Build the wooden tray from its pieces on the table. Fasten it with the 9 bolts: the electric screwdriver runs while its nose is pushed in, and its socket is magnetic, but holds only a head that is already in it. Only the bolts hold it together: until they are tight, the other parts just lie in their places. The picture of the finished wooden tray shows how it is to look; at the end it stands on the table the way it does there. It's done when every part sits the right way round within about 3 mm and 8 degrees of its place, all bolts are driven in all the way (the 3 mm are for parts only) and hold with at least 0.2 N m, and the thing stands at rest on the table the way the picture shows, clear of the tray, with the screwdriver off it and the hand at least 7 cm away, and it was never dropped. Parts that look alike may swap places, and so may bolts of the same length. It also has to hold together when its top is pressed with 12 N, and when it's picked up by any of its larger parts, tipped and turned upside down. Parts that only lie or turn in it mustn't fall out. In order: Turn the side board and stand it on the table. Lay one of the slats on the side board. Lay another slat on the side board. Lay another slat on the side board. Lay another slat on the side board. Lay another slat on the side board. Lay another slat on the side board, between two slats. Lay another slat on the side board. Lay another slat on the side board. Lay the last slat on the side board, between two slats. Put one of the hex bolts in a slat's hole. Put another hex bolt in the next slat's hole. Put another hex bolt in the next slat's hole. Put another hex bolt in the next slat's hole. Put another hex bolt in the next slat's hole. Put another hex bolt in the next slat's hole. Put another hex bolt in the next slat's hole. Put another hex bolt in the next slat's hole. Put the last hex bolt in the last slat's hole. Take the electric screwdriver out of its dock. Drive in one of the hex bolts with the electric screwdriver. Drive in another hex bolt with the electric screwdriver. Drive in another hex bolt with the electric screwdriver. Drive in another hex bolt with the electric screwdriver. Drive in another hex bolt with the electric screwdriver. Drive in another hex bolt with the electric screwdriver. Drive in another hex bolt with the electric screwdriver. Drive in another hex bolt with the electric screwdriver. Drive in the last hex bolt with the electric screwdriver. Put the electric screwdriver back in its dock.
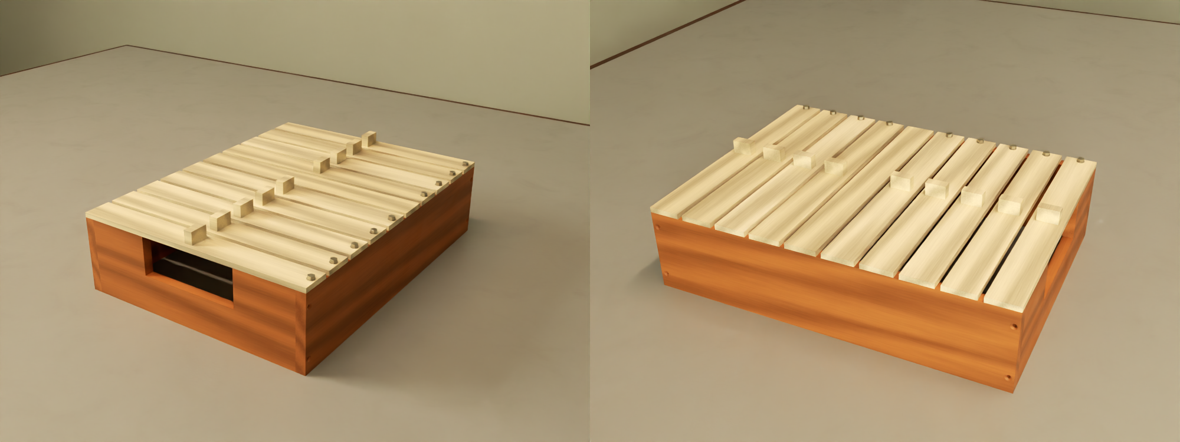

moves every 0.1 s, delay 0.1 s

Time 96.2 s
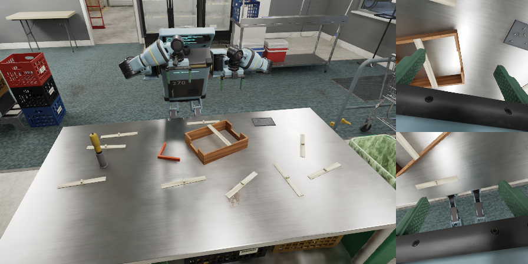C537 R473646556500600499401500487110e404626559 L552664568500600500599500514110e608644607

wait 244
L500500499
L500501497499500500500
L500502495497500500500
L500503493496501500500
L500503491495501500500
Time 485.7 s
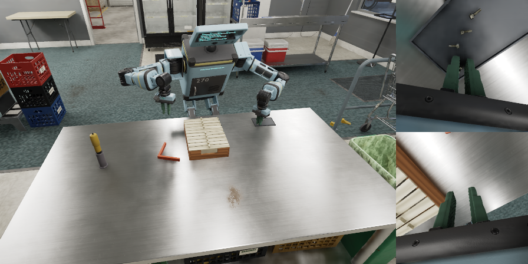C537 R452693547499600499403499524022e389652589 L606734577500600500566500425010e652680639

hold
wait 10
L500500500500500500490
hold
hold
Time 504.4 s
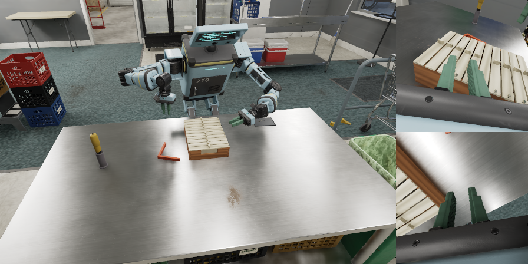C537 R452693547499600499403499524022e389652589 L548698525409517461461500592020e633685615

Le507479495
Le506480495
Le504480495
Le503481495
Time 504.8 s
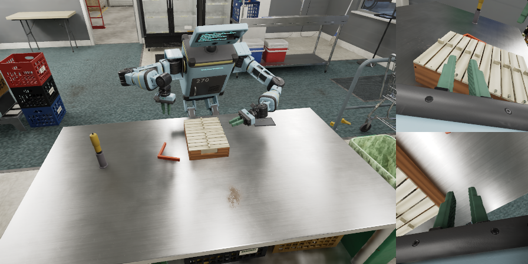C537 R452693547499600499403499524022e389652589 L548698525409517461461500592020e636676612

Le503481495
Le502482495
Le501481495
Le500481495
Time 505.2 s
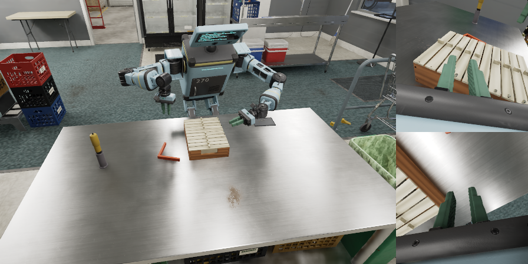C537 R452693547499600499403499524022e389652589 L548698525409517461461500592020e636668610

hold
L500500500
Le500496499
hold
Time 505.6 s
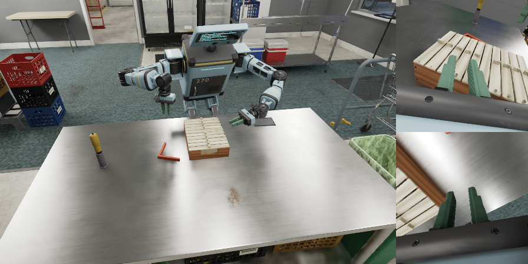C537 R452693547499600499403499524022e389652589 L548698525409518461461500592020e636665609

hold
hold
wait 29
L503501502500500498500
L507502506501500496500
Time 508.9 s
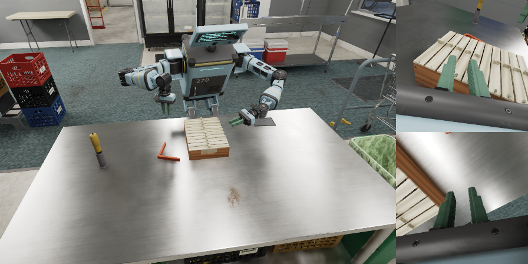C537 R452693547499600499403499524022e389652589 L548698525410518461461501592020e637664609

L515503514501500491500
L523505523502501485500
L531506529503502481500
L537507533503503478500
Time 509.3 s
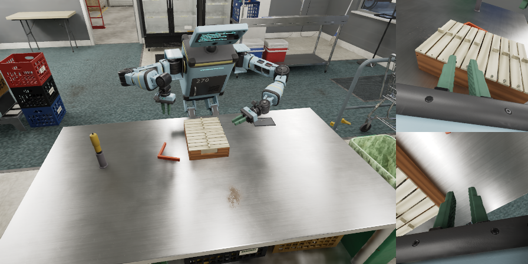C537 R452693546499600499403499524022e389652589 L556699532414534463462505592020e643650615

L540507535503504476500
L541507536504505475500
L542508537505505475500
L543507538506505476504e500458522
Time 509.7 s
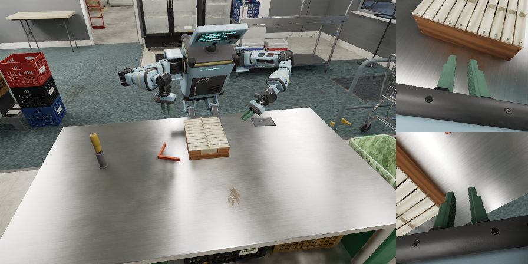C537 R452693547499600499403499524022e389652589 L574702548429564469471513595020e646627624

L543507539506506476500e502469524
L543508538506506475500e503477524
L544507538507507476500e507489524
L545506537507507476504e511497525
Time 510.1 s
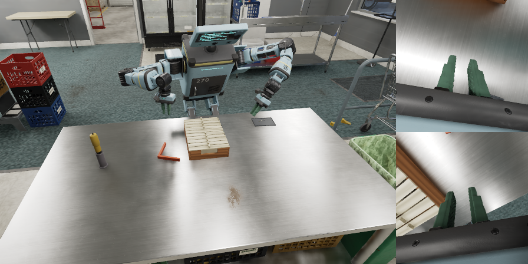C537 R452693547499600499403499524022e389652589 L592705565454587480484514598022e649618636

L545507537507507476497e511503524
L545508538508507477500
L540516535508507479500e511515516
L534527529508506482500e512525508
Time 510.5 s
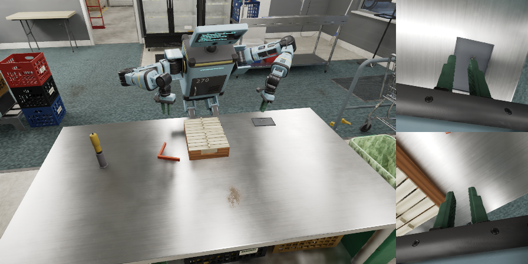C537 R452693547499600499403499524022e389652589 L612709581485599493498507600021e654621646

L524536519506504488500e510530500
L513539508503502494500e508531495
L505531502501500497504e505525493
L500521501
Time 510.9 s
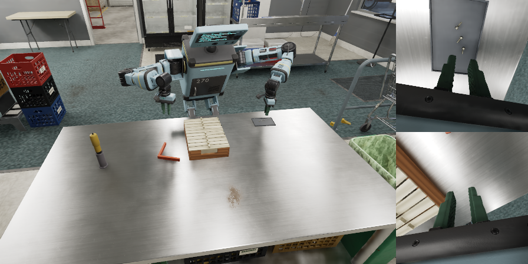C537 R452693546499600499403499524022e389652589 L620724588499600500503500600021e658634645

L499511500
L500504500500500500497
hold
hold
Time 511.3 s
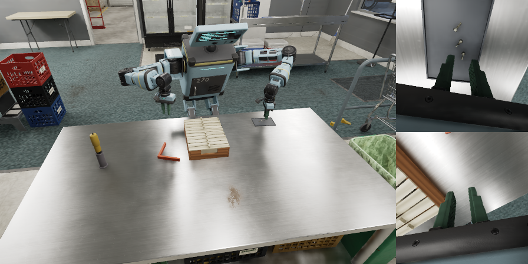C537 R452693547499600499403499524022e389652589 L620728588500600500503500600025e658636644

hold
hold
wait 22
L500500500500500500496
L500502500e502505502
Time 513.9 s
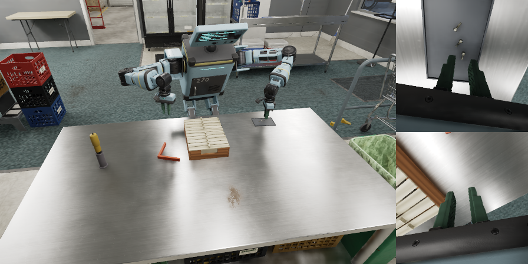C537 R452693547499600499403499524022e389652589 L620728588500600500503500600022e658635644

L500504500500501500495
L501506500e502508502
L500506501500500500496
L500505502e502509503
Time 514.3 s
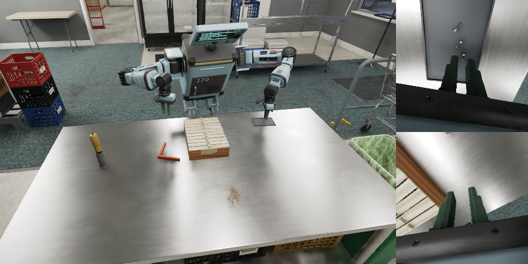C537 R452693547499600499403499524022e389652589 L621730588500600501504499600009e658639644

L500504500
L500506500500501500500e501508501
Re500497501 L500505499
L500505500e502508502
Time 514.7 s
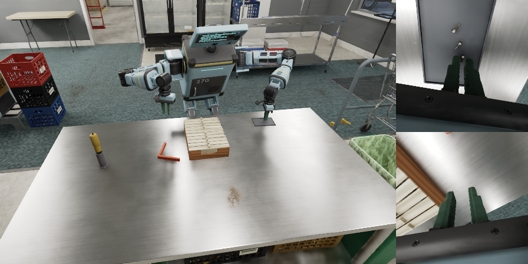C537 R452694547499600500403499524022e389653588 L620733588500600501504499600009e659641644

Re500495501 L500504499
L500507503e502512503
R501498498e500500500 L500497497e500499500
R500500500500500500500 L500495500500500500500
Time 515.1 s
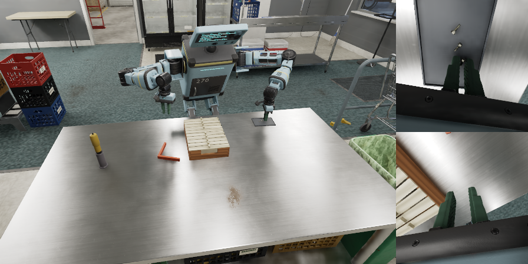C537 R452694547499600499403499524022e389653588 L620734588500600500504500600009e659643645

hold
hold
hold
hold
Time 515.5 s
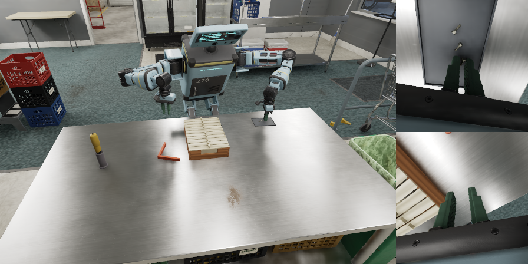C537 R452693546499600499403499524022e389652589 L620733588500600500504500600009e659642645

hold
L500500500
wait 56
L500500501500500500505
L500500502
Le501504502
hold
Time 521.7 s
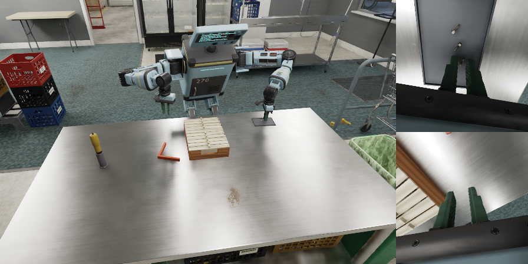C537 R452693546499600499403499524022e389652589 L620733588500600500504500600014e659643645

hold
hold
L500501500
L500502500e501504500
L500503500
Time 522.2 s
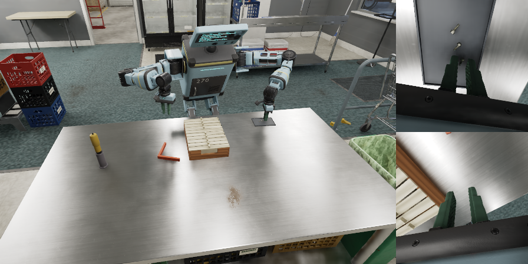C537 R452693546499600499403499524022e389652589 L620733588500600500504500600014e660644646

L500504500e501507501
Re500499500 L500504500
L500503500e501507502
R500501500 L500500500e500501500
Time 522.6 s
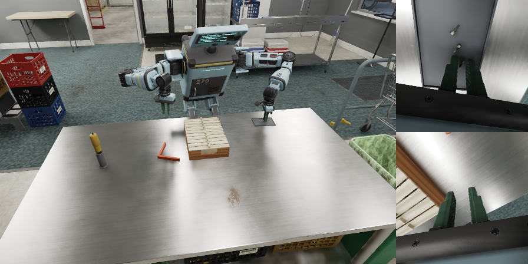C537 R452692546499600499403500524022e389653589 L620734588500600500504500600014e660646646

L500500501
hold
hold
hold
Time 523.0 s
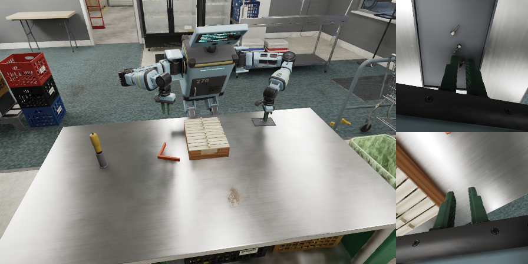C537 R452693547499600499403499524022e389653589 L620734588500600500504500600014e660646646

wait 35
L500500500500500500486
hold
hold
hold
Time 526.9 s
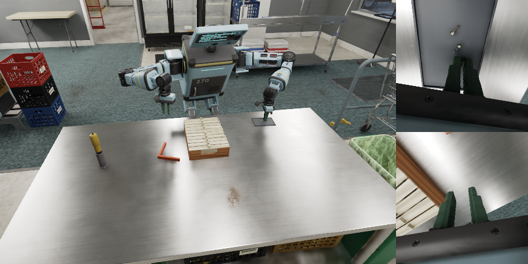C537 R452693547499600499403499524022e389653589 L620734588500600500504500600006e660646646

hold
L500499500
L501497500e501504503
L504496500
L507496500
L509498499e502504507
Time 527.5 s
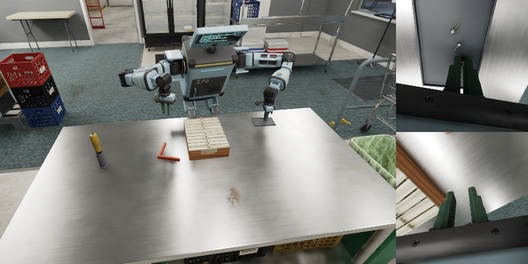C537 R452693547499600499403499524022e389653589 L621733588500600500504500600006e660647648

L509502500
L506504500
L502504500500500500514
L500503500500500500507
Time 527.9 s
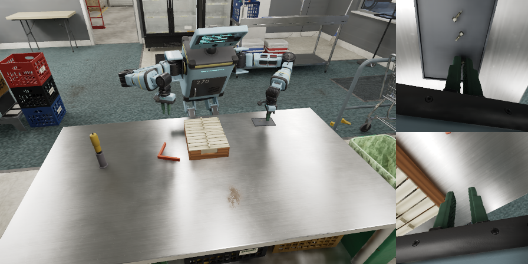C537 R452693547499600499403499524022e389654588 L624734588500600500504500600006e661648649

hold
L500500500
hold
L499500500
L498500500500502500500
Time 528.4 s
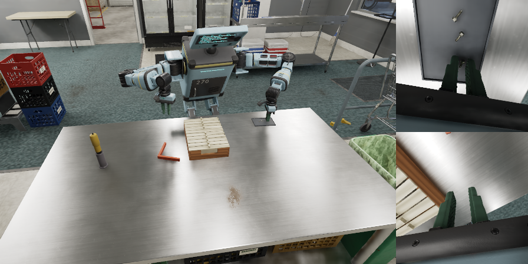C537 R452693547499600499403499524022e389654588 L624734588500600500504500600013e661648649

L495500501500505500500
L493500501500506500500
L494500500500505500500
L496500500500503500500
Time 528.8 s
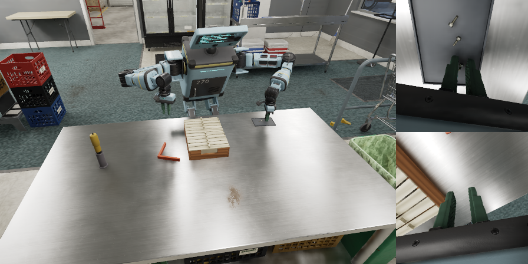C537 R452693547499600499403499524022e389654588 L622734588500600500511500599013e661648648

L498500500500502500500
hold
hold
hold
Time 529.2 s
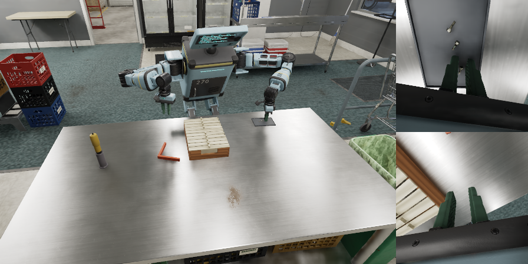C537 R452693547499600499403499524022e389654588 L621734588500600500514500599013e660648648

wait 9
L501500500500503500500
L501500500500505500487
L501500500500504500500e501504502
Re500500500
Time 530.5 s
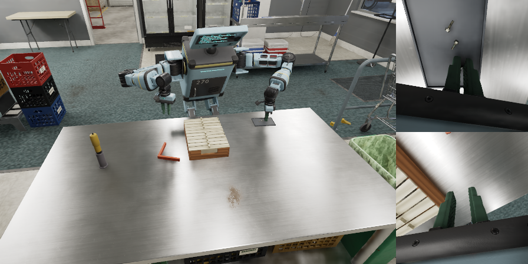C537 R452693547499600499403499524022e389654588 L622734588500600500519500598006e661649648

hold
hold
hold
hold
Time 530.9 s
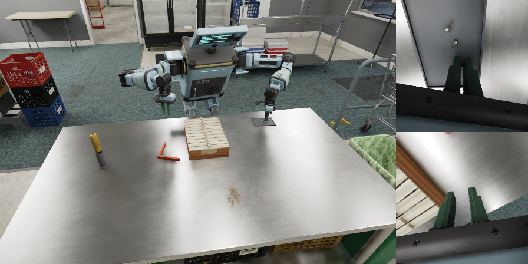C537 R452693547499600499403499524022e389654588 L622734588500600500519500598006e661649648

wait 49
L500496500
L500490500
L500479499
L501468499
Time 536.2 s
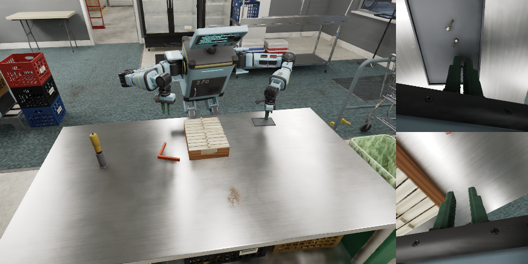C537 R452693546499600499403499524022e389654588 L622729588500600500519500598006e661647650

L497460496499499502500
L490456490498497505500
L479462480495494509500
L469474470493491513500
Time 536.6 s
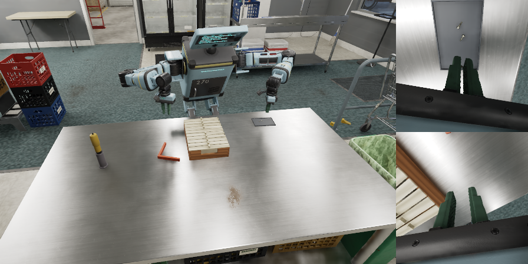C537 R452693547499600499403499524022e389654588 L617711583492600495514506599006e661643651

L462485464492490517500
L460492462491489519500e495500481
L459495461491489519500
R500500500 L458495461491490520500
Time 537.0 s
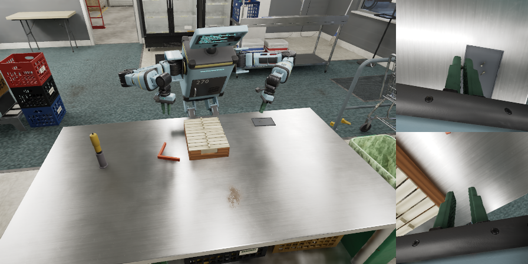C537 R452693547499600499403499524022e389653588 L600706567469593480494519598006e658643642

L459495461492490521500
L461495460493490521500e492510477
L462496460494490521500
L461495461494491522500
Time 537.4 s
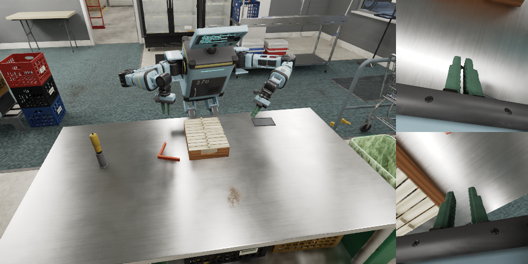C537 R452693547499600499403499524022e389654588 L582704550446577466473523594006e655648632

L461493461495492522500
L461494461495492522500
L461493461496493523500e482528474
L462493462496494523500
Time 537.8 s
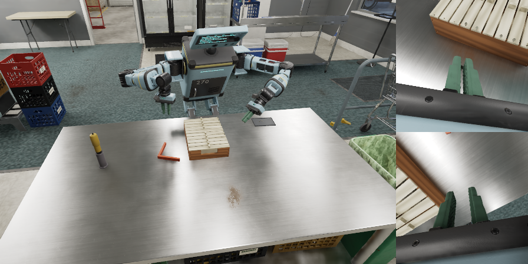C537 R452693546499600499403499524022e389654588 L565700533428553455456517588006e648658620

L462494461496494523500
L462497462497495523500
L463506467498496520500
L466520474498497516500
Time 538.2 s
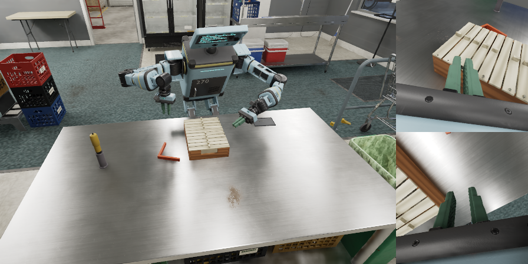C537 R452693546499600499403499524022e389653588 L548699517419526448447504585006e634678610

L476525484498498510500
L486524494
L494516499
L497509500
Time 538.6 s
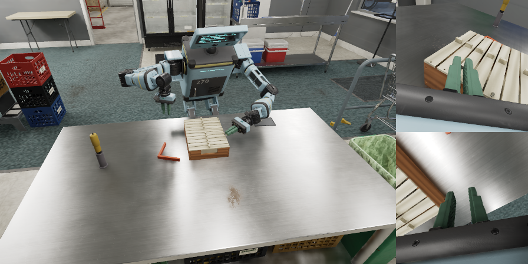C537 R452693546499600499403499524022e389653588 L541708513418518446445500584006e624691609

L499504499
hold
hold
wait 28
L499502500
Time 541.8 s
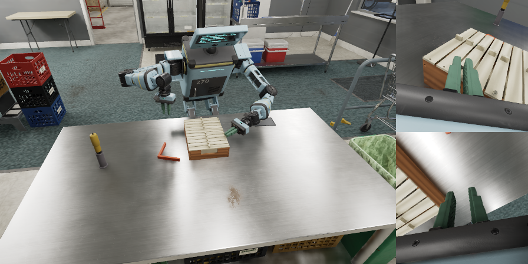C537 R452693546499600499403499524022e389653588 L541709513418518446445500584006e624692609

L499503501
L499503501
L500502500
L500502500
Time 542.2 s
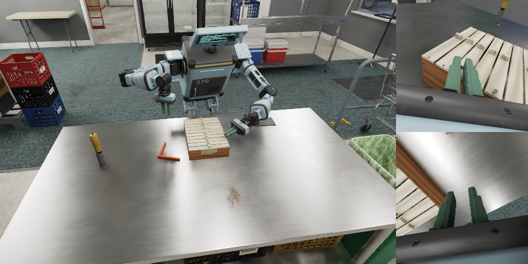C537 R452693546499600499403499524022e389653588 L540710513418518446445500584006e623693609

L500502500
L500502500
L500502500
L500502500
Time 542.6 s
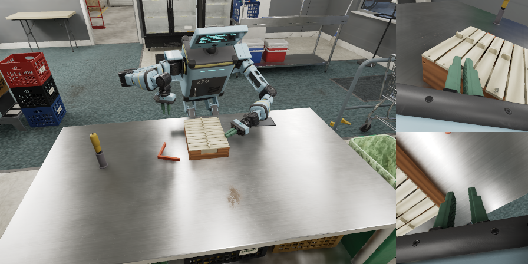C537 R452693546499600499403499524022e389653588 L540711513418518446445500584006e623693609

L500503500
L500502500
L500502500
L501502500
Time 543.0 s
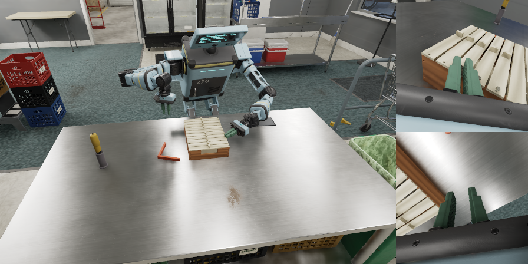C537 R452693546499600499403499524022e389653588 L540712513418518446445500584006e623694609

hold
hold
hold
hold
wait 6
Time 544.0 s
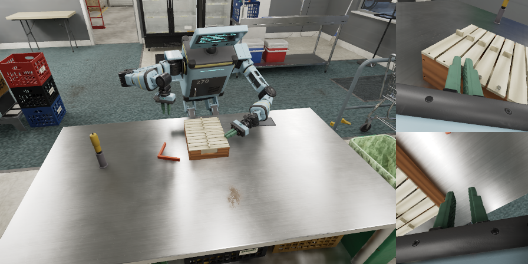C537 R452693546499600499403499524022e389653588 L540713513418518446446500584006e623694610

hold
hold
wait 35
L501501500500500500515
L501501500500500500508
